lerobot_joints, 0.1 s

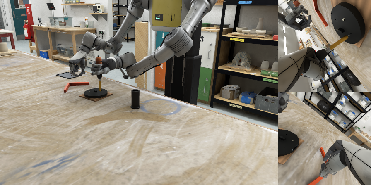R joints 11 32 -25 113 12 -76 38, 585 -288 73, 0 0 -100, 100 -3 0, 0, tips 18 39 122, 19 63 124, 7 47 80, -11 43 71. L joints 58 20 -102 87 -35 -78 31, 657 -36 152, 91 41 -6, -41 91 5, 0, tips 22 -64 115, 22 -41 73, 6 -40 72, -10 -37 66. Torso joints 782. Base. Camera 1307 857 457, -69 -63 -35, -67 74 1
{"right_j1.pos": 10.6, "right_j2.pos": 32.1, "right_j3.pos": -24.6, "right_j4.pos": 113.2, "right_j5.pos": 12.1, "right_j6.pos": -76.1, "right_j7.pos": 38.1, "right_grip.pos": 0, "right_thumb_x.pos": 17.7, "right_thumb_y.pos": 38.7, "right_thumb_z.pos": 122.5, "right_index_x.pos": 18.9, "right_index_y.pos": 63.3, "right_index_z.pos": 124.1, "right_middle_x.pos": 6.9, "right_middle_y.pos": 47.2, "right_middle_z.pos": 80.4, "right_ring_x.pos": -11.0, "right_ring_y.pos": 43.4, "right_ring_z.pos": 71.1, "left_j1.pos": 57.8, "left_j2.pos": 20.2, "left_j3.pos": -102.4, "left_j4.pos": 86.8, "left_j5.pos": -35.1, "left_j6.pos": -78.3, "left_j7.pos": 30.8, "left_grip.pos": 0, "left_thumb_x.pos": 22.5, "left_thumb_y.pos": -63.9, "left_thumb_z.pos": 115.2, "left_index_x.pos": 21.6, "left_index_y.pos": -40.7, "left_index_z.pos": 72.7, "left_middle_x.pos": 5.7, "left_middle_y.pos": -39.9, "left_middle_z.pos": 72.1, "left_ring_x.pos": -10.2, "left_ring_y.pos": -36.9, "left_ring_z.pos": 65.9, "t1.pos": 782.0, "forward.pos": 0.0, "left.pos": 0.0, "turn_left.pos": 0.0}

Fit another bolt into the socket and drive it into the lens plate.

{"right_j1.pos": 10.6, "right_j2.pos": 32.1, "right_j3.pos": -24.6, "right_j4.pos": 113.2, "right_j5.pos": 12.1, "right_j6.pos": -76.1, "right_j7.pos": 38.1, "right_grip.pos": 0, "right_thumb_x.pos": 18.0, "right_thumb_y.pos": 38.3, "right_thumb_z.pos": 122.7, "right_index_x.pos": 18.7, "right_index_y.pos": 62.7, "right_index_z.pos": 124.2, "right_middle_x.pos": 6.9, "right_middle_y.pos": 46.5, "right_middle_z.pos": 79.6, "right_ring_x.pos": -11.0, "right_ring_y.pos": 42.9, "right_ring_z.pos": 70.9, "left_j1.pos": 57.8, "left_j2.pos": 20.2, "left_j3.pos": -102.3, "left_j4.pos": 86.9, "left_j5.pos": -34.9, "left_j6.pos": -78.2, "left_j7.pos": 30.9, "left_grip.pos": 0, "left_thumb_x.pos": 24.5, "left_thumb_y.pos": -71.1, "left_thumb_z.pos": 110.5, "left_index_x.pos": 22.0, "left_index_y.pos": -48.7, "left_index_z.pos": 60.2, "left_middle_x.pos": 5.4, "left_middle_y.pos": -49.0, "left_middle_z.pos": 63.3, "left_ring_x.pos": -11.2, "left_ring_y.pos": -44.9, "left_ring_z.pos": 58.1, "t1.pos": 782.1, "forward.pos": 0.0, "left.pos": -0.1, "turn_left.pos": 0.0}
